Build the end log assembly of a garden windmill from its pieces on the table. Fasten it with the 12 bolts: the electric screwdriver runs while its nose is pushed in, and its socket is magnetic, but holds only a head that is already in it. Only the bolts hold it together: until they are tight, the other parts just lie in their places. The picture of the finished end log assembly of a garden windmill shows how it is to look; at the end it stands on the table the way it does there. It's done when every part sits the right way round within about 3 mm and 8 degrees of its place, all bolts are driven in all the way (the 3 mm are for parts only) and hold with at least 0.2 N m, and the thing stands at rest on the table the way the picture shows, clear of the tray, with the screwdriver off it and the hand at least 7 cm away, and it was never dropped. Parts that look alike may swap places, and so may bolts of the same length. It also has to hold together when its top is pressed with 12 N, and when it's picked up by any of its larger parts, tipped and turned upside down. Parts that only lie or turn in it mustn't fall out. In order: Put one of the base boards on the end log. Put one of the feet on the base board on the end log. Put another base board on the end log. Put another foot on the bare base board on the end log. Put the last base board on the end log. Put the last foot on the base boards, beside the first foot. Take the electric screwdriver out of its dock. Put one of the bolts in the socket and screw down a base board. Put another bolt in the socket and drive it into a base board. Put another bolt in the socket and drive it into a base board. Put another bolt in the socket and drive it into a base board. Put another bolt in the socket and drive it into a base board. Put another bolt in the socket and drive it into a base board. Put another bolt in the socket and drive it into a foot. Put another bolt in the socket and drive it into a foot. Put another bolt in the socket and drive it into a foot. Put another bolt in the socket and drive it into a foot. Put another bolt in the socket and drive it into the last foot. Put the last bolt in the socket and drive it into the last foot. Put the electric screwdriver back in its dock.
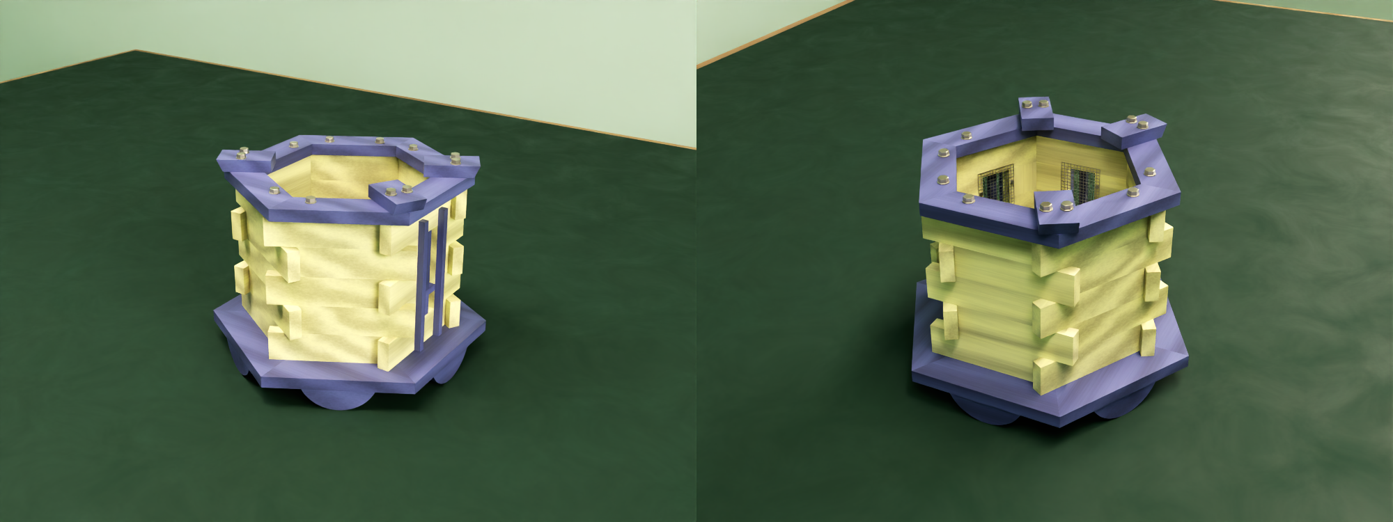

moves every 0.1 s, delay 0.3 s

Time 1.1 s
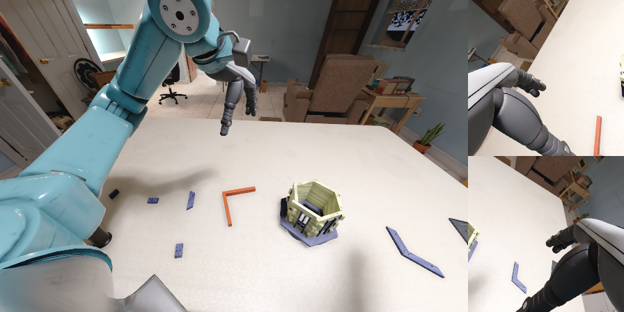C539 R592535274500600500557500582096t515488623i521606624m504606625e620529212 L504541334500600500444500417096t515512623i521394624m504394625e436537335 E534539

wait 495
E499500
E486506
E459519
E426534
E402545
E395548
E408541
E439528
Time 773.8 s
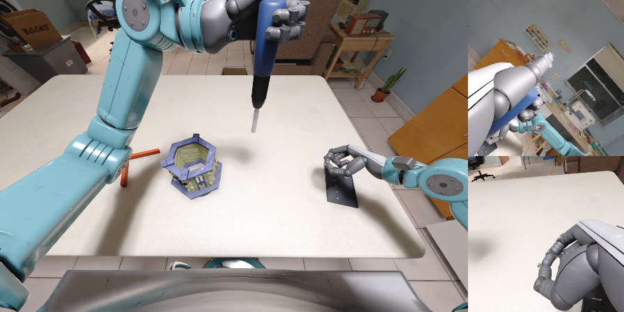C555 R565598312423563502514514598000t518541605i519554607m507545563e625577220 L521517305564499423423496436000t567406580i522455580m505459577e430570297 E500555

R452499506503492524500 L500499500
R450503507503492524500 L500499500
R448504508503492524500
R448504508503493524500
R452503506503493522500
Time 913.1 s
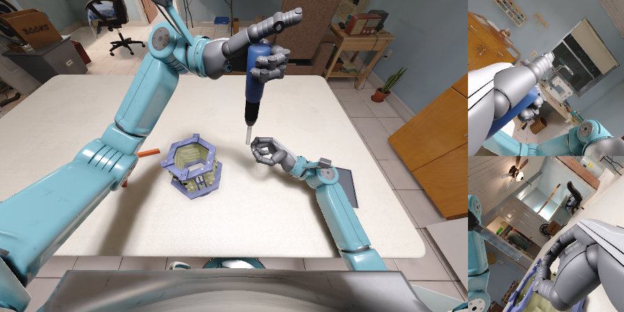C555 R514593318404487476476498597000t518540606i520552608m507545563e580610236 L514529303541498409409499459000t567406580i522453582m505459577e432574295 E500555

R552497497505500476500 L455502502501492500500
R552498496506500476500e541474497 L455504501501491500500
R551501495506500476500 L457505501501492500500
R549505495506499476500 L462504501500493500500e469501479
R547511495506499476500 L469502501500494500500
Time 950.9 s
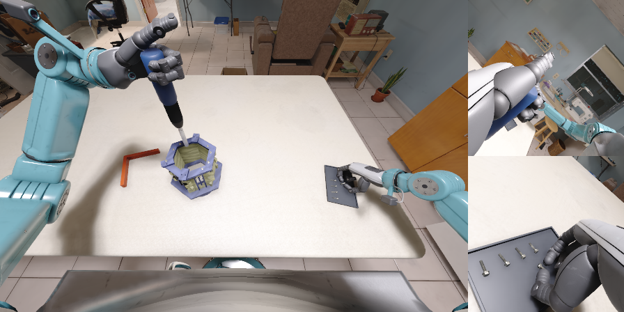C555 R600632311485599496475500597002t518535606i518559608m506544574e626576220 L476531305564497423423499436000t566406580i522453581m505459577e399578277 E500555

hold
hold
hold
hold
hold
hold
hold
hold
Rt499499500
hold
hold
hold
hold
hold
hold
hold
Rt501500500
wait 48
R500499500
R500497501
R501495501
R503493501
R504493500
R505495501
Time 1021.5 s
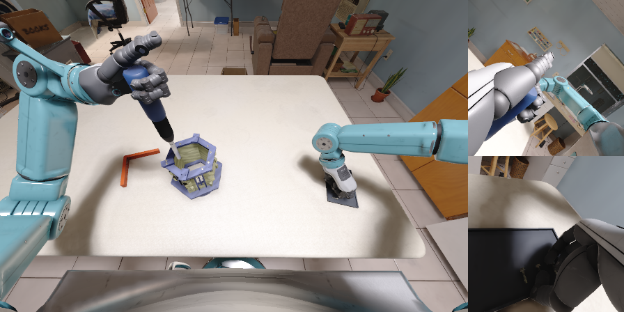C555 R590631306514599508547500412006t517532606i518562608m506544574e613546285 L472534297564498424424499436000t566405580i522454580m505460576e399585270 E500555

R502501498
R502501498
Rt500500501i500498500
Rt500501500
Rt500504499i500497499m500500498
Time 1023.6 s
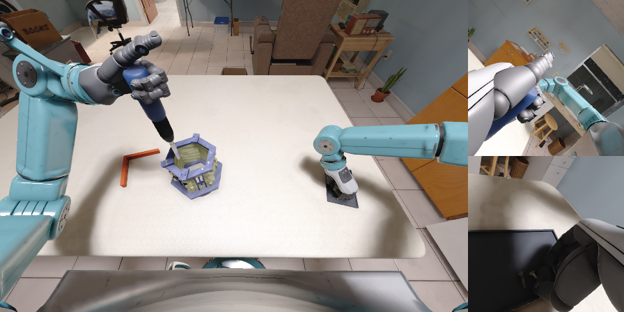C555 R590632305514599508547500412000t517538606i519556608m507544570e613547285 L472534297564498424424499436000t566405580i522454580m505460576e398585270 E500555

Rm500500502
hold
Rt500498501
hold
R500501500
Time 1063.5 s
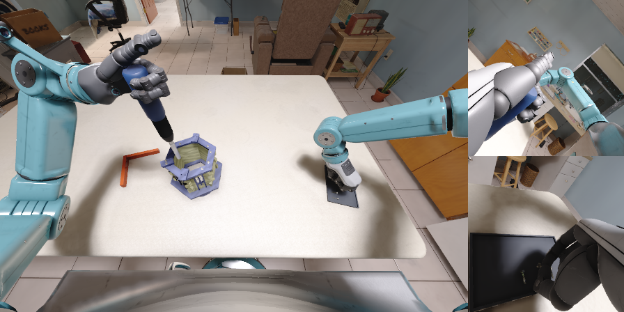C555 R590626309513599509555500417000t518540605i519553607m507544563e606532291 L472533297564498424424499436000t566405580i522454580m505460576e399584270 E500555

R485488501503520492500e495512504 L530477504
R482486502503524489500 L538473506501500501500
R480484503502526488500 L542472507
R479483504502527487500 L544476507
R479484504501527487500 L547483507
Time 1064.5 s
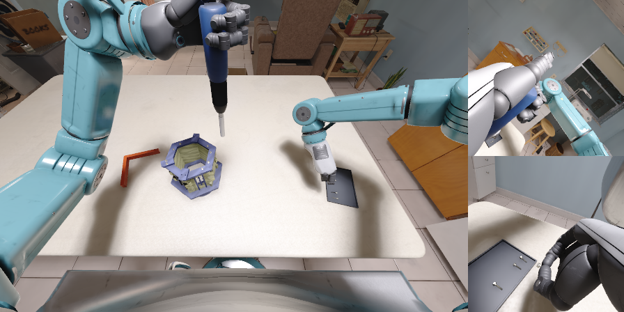C555 R575613310546588493488498401000t518540605i519553607m507544563e595536298 L505517302563499423423499437000t566405580i522454580m505460576e418573292 E500555

R481484506493527490500 L515500503
R481484506492527490500
R482484505491527491500m500501500 L501500500500500501500
R483484505490527492500
R484484504489527493500
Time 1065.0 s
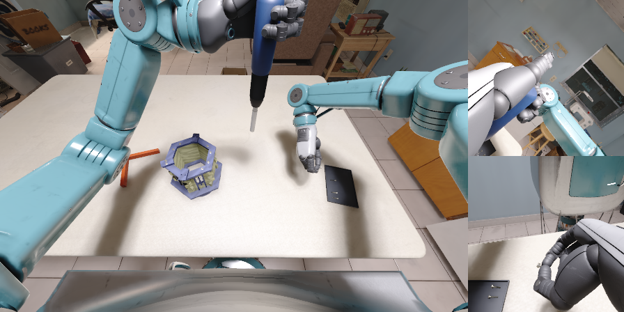C555 R564603312551574456436498423000t518540605i519553607m507545563e585539302 L521516305564498423423499436000t566405580i522454580m505460576e430570297 E500555

R484485504489527494500e506512497 L500499500501500500500
R484487504488527495500
R483489504487527496500e515517492
R481493504487527497500e520521489
R480497503487528499500e524524485
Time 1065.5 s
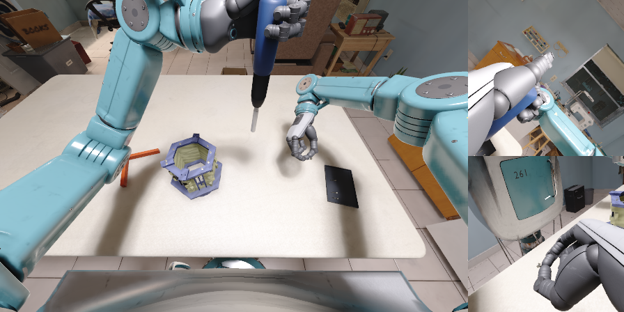C555 R554595313532558425409497459000t518540605i519553607m507545563e585543302 L521516305564498423423499436000t566405580i522454580m505460576e430569297 E500555

R480500502487528500500e526525482
R480502501488528502500e528526478
R479503501488528503500e528528474
R479502502488528504500e527529470
R479502501488528505500e525531467
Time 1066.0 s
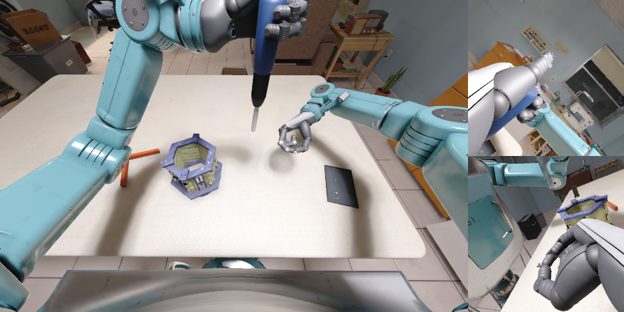C555 R541591314487534407401498513000t518541605i519553607m507545563e597557294 L521516305564499423423499436000t566405580i522454580m505460576e430570297 E500555

R478502501489528507500e522532464
R478502500490528508500e518532461
R477502499491528508500e513534458
R477503499492528509500e507536456
R476503499493528511500e499539454
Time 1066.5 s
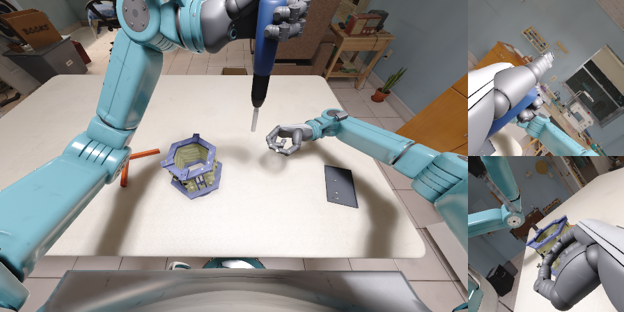C555 R528591316440511421420497560000t518541605i519553607m507545563e609573277 L521516305564498423423499436000t566405580i522454580m505460576e430570297 E500555

R477502499494527511500e490539455
R478501498495524510500e483537457
R482501498496520508500
R488501499498514506500e483522474
R493501500499508504500
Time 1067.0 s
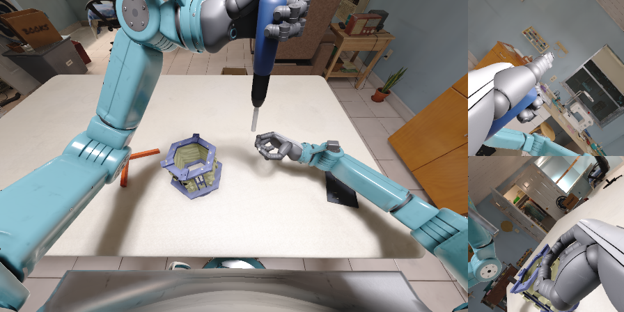C555 R516591317412491454454497589000t518541605i519553607m507545563e609589258 L521516305564498423423499436000t566405580i522454580m505460576e430569297 E500555

hold
hold
hold
R500500499500500500500
hold
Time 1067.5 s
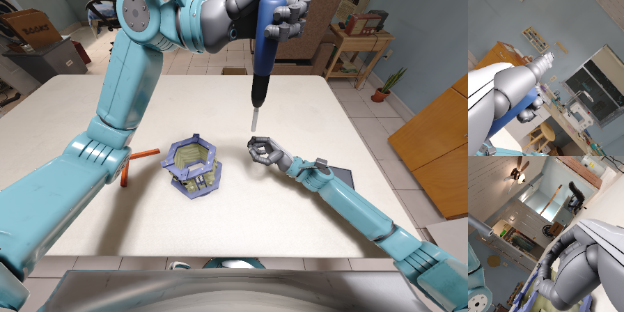C555 R511591318405481475475498597000t518541605i519553607m507545563e602599247 L521516305564498423423499436000t566405580i522454580m505460576e430570297 E500555

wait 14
Rt501503499
hold
hold
hold
hold
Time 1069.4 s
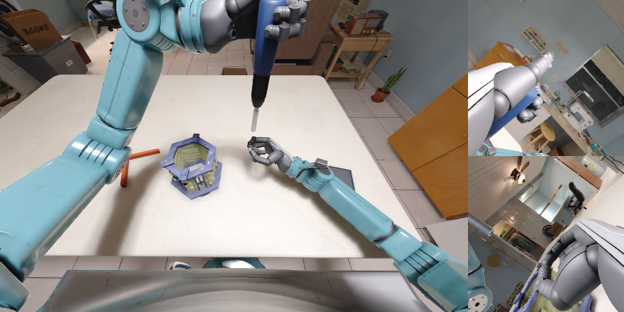C555 R511591318405481475475498597000t518541605i519553607m507545563e602599247 L521516305564498423423499436000t566405580i522454580m505460576e430570297 E500555

hold
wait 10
L500501500
L499505500501502500500
L498512499501504500500
L497519499500506501500e497507496
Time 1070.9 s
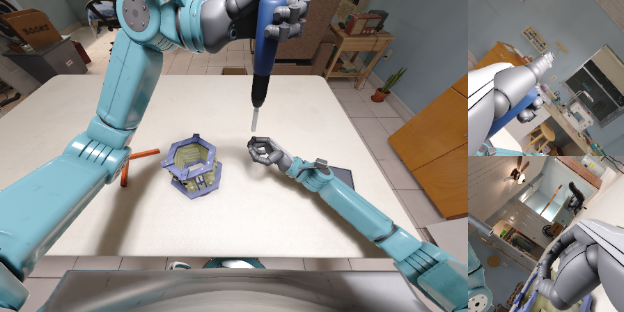C555 R511591317405481475475498597000t518541606i519553607m507545563e602599247 L521516305564498423423499436000t566405580i522454580m505460576e430570297 E500555

L497524499500507501500e494506496
L497524499501507500500
L498521499501505500500
R500499500 L499515499501503501500
Ri500497499 L500509500
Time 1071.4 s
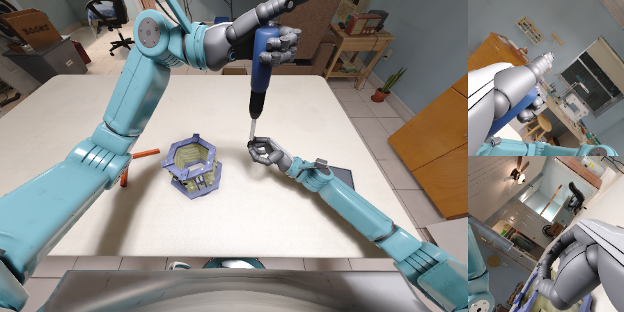C555 R510591317405481475475498597000t518541606i519553607m507545563e602599247 L519527305556498417417499444000t566405580i522454580m505460576e429574294 E500555

hold
hold
Rt500504498
hold
hold
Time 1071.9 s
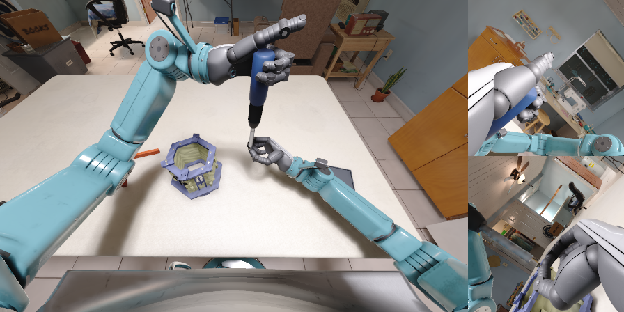C555 R511591318405481475475498597000t518541606i519553607m507545563e602599247 L519531304553499415415498447000t566405580i522454580m505460576e429576293 E500555

L500500500
L500500500500500500500
hold
hold
hold
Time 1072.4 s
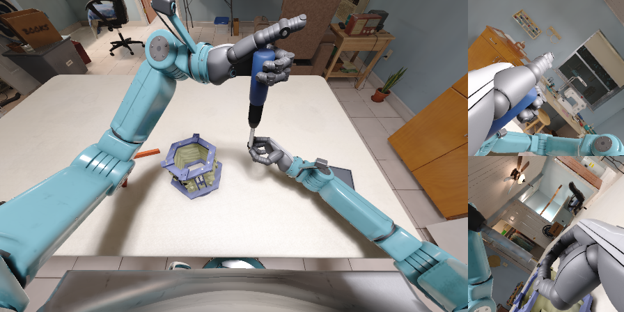C555 R510591318405481475475498597000t518541606i519553607m507545563e602599247 L519531304553499415415498447000t566405580i522454580m505460576e429576293 E500555

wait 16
Re498502498
R501499500
R501499500e497503497
R501499500
R500499500
hold
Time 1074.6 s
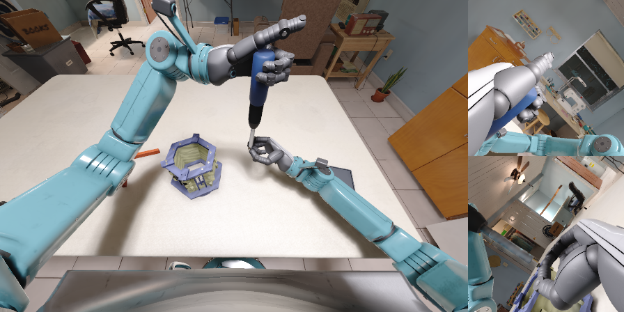C555 R511591318405481475475498597000t518541606i519553607m507545563e602599246 L519531304553498415415498447000t566405580i522454580m505460576e429576293 E500555

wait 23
Rt500504497
hold
hold
hold
hold
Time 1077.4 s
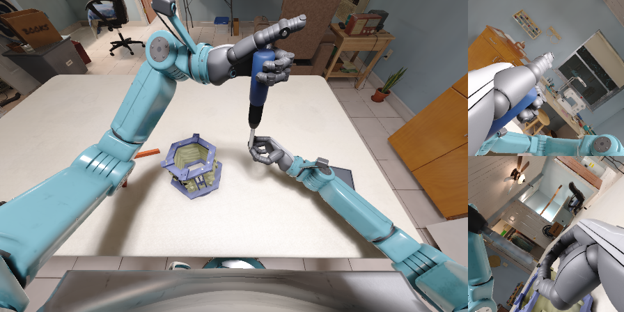C555 R511591318405481475475498597000t518541606i519553607m507545563e601599246 L519531304553498415415498447000t566405580i522454580m505460576e429576293 E500555

hold
R500499500
R501497499
R501496499
R501496499
R501496500
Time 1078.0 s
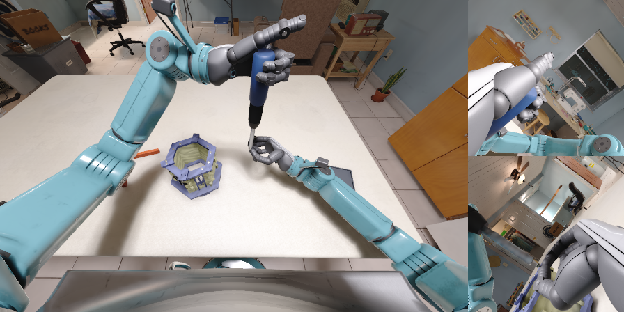C555 R511590317405481475475498597000t518541606i519553607m507545563e602599246 L519531304553498415415498447000t566405580i522454580m505460576e429576293 E500555

R500496499
hold
R500498500
R500499501
R499499500
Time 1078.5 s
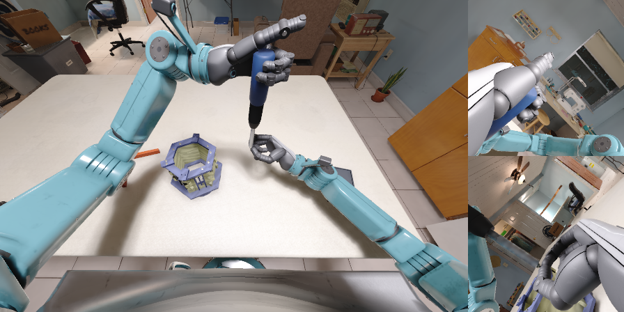C555 R511588317405481475475498597000t518541606i519553607m507545563e603598246 L519531304553498415415498447000t566405580i522454580m505460576e429576293 E500555

hold
R500499498
hold
R501499500
hold
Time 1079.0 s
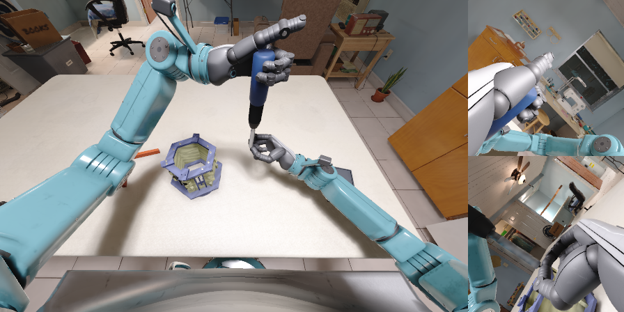C555 R511588317405481475475498597000t518541606i519553607m507545563e603598246 L519531304553498415415498447000t566405580i522454580m505460576e429576293 E500555

R500499501
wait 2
R500501500
R500503500
R500504500
hold
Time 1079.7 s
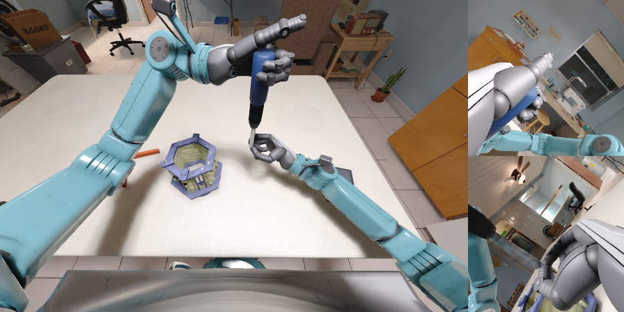C555 R511587317405481475475498597000t517541606i519553607m507545563e603598246 L519531304553498415415498447000t566405580i522454580m505460576e429576293 E500555

hold
hold
hold
hold
hold
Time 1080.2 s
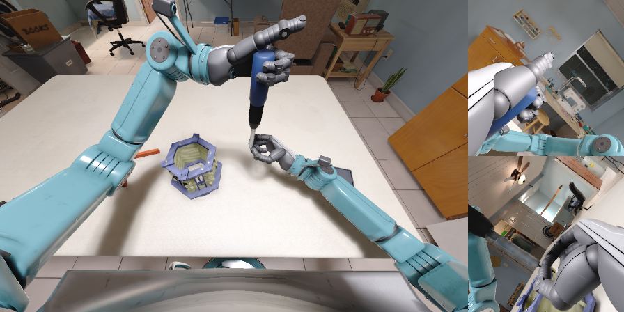C555 R511588317405481475475498597000t518541606i519553607m507545563e602599246 L519531304553498415415498447000t566405580i522454580m505460576e429577293 E500555

hold
hold
hold
hold
hold
hold
hold
hold
Rt500505497
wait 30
Rt500504498i500498499
Rt500502499i500499500
Rt500499500i500501500
hold
Rt500497500i500502500
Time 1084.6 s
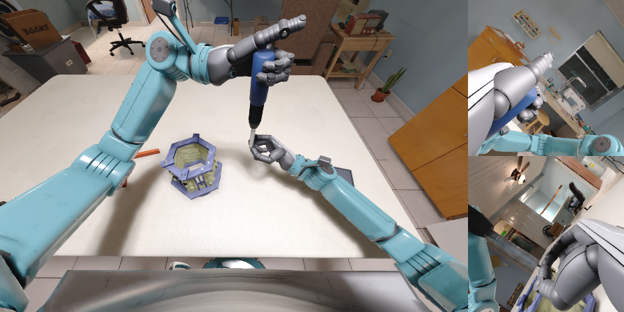C555 R511588317405481475475498597000t518541606i519553607m507545563e602599246 L519531304553498415415498447000t566405580i522454580m505460576e429576293 E500555

Rt500497500i499504500m500500502
Rt500497500m500499505
Rt500498500m500500506
Rt500498500i500502500m500499504
Rt500496500i499503500m500498505
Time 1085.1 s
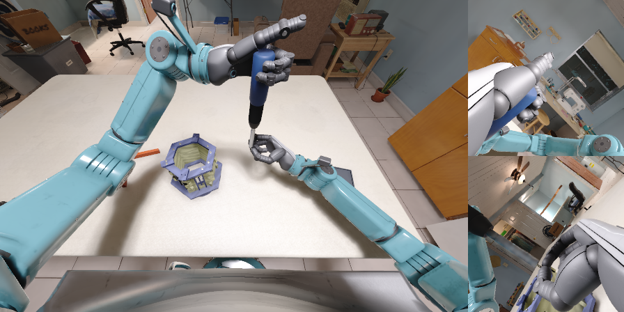C555 R511589317405481475475498597000t517538606i519555607m507545563e602599246 L519531304553498415415498447000t566405580i522454580m505461576e429576293 E500555

hold
Ri500502500m500499504
hold
R501501500 L500498500
R502503500m499501501 L500496500
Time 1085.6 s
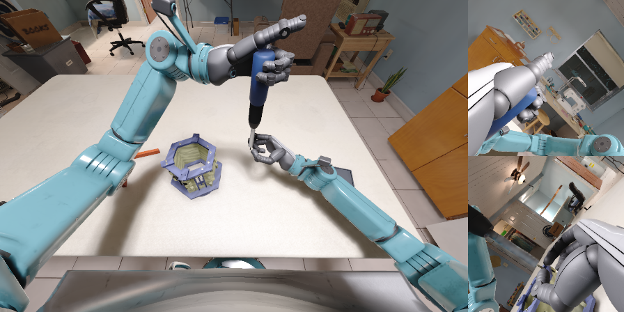C555 R511588317405481475475498597003t517534606i518560608m507543572e602599246 L519531304553498415415498447000t566405580i522454580m505461576e429576293 E500555

R505505500500499499500 L497494499
R508507501501498498500 L492494497
R513507502502494496500m500500501 L483496494501499500500
R518506503503489493500 L474498491501498500500
R524503503505483489500 L464501487501497500500e465506485
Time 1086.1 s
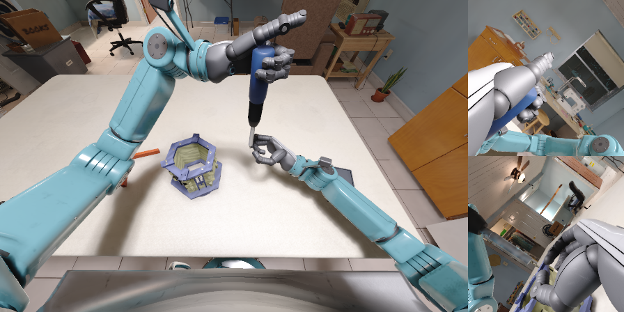C555 R513590317405482474474498597004t517533606i518561608m506543574e603599246 L518530304553498415415498447000t566405580i522454580m505461576e429576293 E500555

R528500503507478487500 L458504484500497500500
R530498502508476485500 L455505483500497501500
R531497502510475485500 L455505484501497501500
R532497502512474486500 L455505485501497500500
R530498502513473487500 L455505485501497500500
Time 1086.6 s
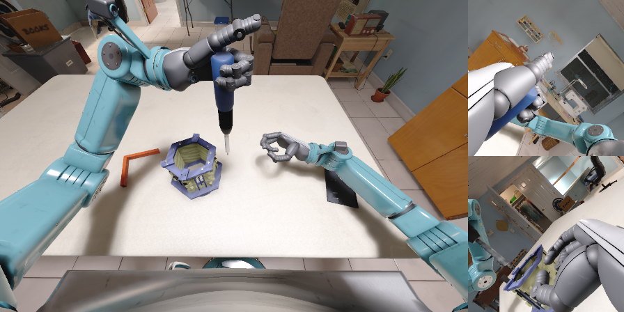C555 R526593318417504445444497583004t517533606i518561608m506543574e609588259 L499531297558498419419498442000t566405580i522454580m505461576e411580284 E500555

R530499501514473488500 L459506486501498500500
R530499500516473489500 L466507488500498500500
R529502500517473491500 L476508491
R527505500517473493500 L485508495501500500500
R525511499518473495500e489477523 L493506498
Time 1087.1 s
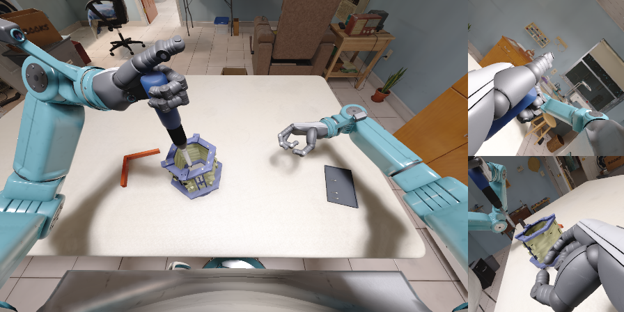C555 R545593317455536419412497548004t517533606i518561608m506543574e606576278 L478534290564499423423499436000t566405580i522454580m505461576e394582267 E500555

R524516498518473496500e494475519 L497505500
R523519497519473498500e498477514
R522520497519473500500e501480509
R522520497519473501500e504482506
R523520497518474503500
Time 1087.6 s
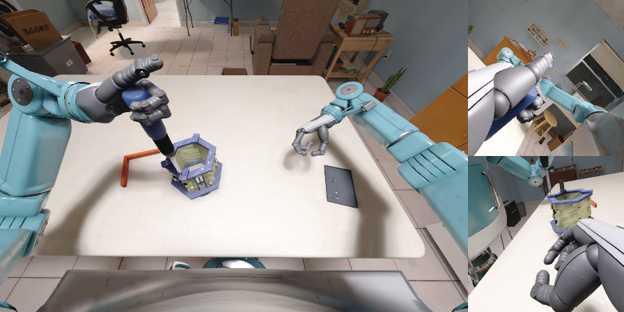C555 R560601317498565424400497500004t517533606i518561608m506543574e601565288 L473537288564499423423499436000t566405580i522454580m505461576e392584263 E500555

R523521496517474505500e508495496
R524522495517473507500e512493494
R525522495517473509500
R526521495515474510500
R525522496514475511500
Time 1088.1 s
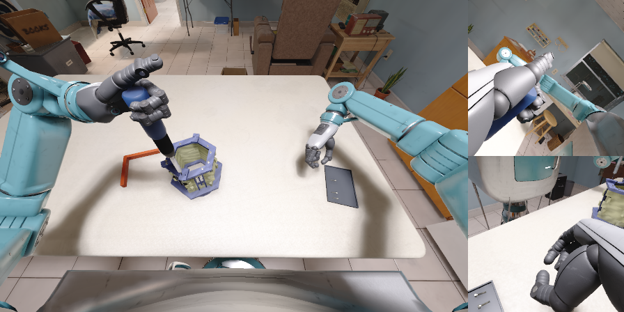C555 R573612316523586455412498452004t517533606i518561608m506543574e605559288 L473537288564499423423499436000t566405580i522454580m505461576e392584263 E500555

R524523497512476511500e514500487
R521521498510480510500
R517518498507485508500
R510513498504490505500
R504509499502495502500
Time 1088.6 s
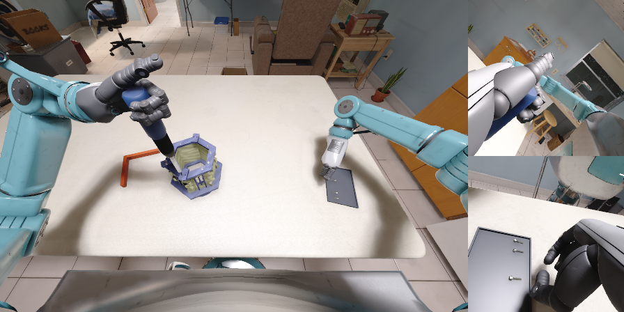C555 R586625316517598486441499419004t517533606i518561608m506543574e612559282 L473537288564499423423499436000t566405580i522454580m505461576e392584263 E500555

R501505500501498501500
hold
hold
hold
hold
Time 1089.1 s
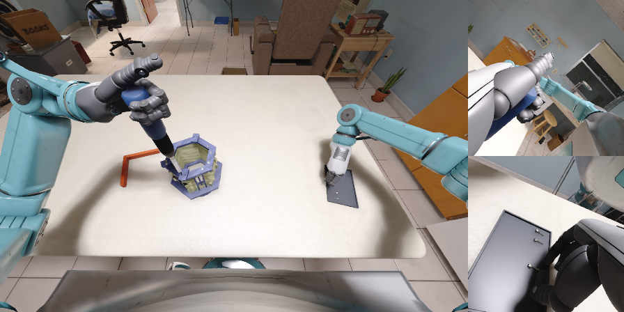C555 R589629315513599492449500414004t517533606i518561608m506543574e613560280 L473537288564499423423499436000t566405580i522454580m505461576e392584263 E500555

hold
hold
hold
hold
hold
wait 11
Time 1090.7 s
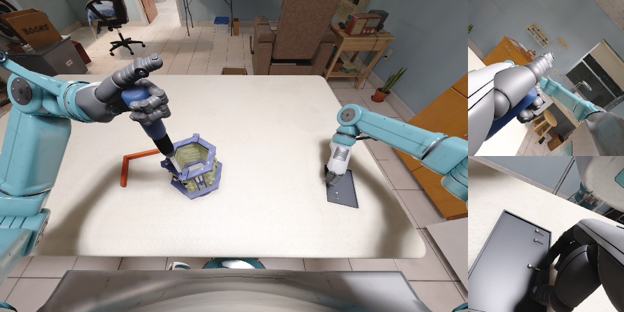C555 R589629315513599492449500414004t517533606i518561608m506543574e613560280 L473537288564499423423499436000t566405580i522454580m505461576e392584263 E500555

L500501500
L499502500
L499502500
L500502500
L500502500
L500502500
L500502500
L500504500500500501500
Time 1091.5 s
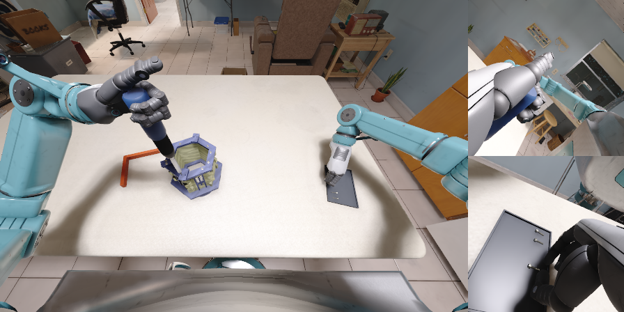C555 R589629315513599492449500414004t517533606i518561608m506543574e613560280 L473538288564499423423499436000t566405580i522454580m505461576e392584262 E500555

L500499500
hold
L500499500500500500500
hold
hold
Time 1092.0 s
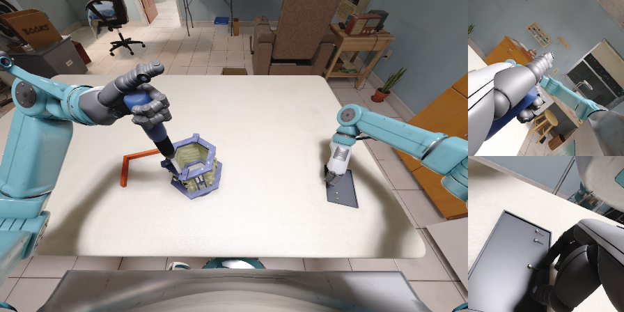C555 R589629316513599492449500414004t517533606i518561608m506543574e613561280 L473538288564499423423499436000t566405580i522454580m505461576e392584262 E500555

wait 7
L501500499
hold
L501501499
hold
L501500499
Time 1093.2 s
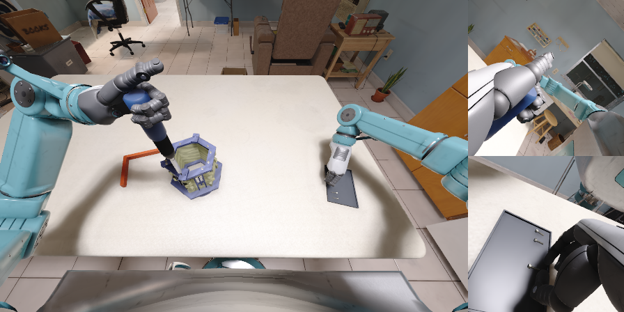C555 R589629315513599492449500414004t517533606i518561608m506543574e613560280 L473538288564499423423499436000t566405580i522454580m505461576e392584262 E500555

hold
L501500501
hold
L499500501
L498500500
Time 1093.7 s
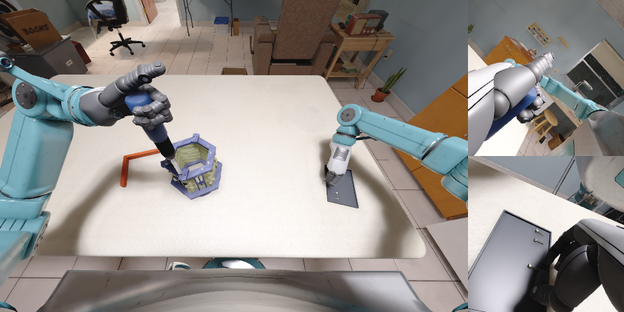C555 R589629315513599492449500414004t517533606i518561608m506543574e613560280 L474539288564499423423499436000t566405580i522454580m505461576e392584262 E500555

L498500499
L499500498
L500500498
L501500499
L502501499
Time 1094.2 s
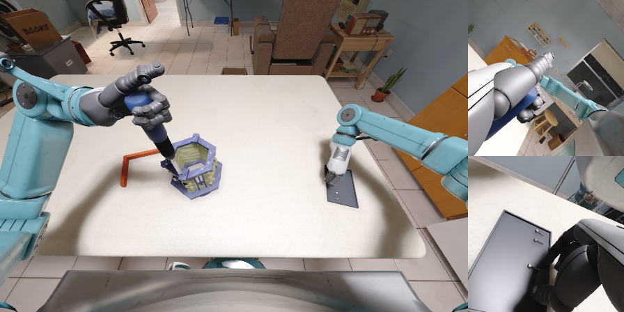C555 R589629315513599492449500414004t517533606i518561608m506543574e613560280 L473539288564499423423499436000t566405580i522454580m505461576e392585261 E500555

L502501500
L502500501
L500500502
L499500502
L498500501
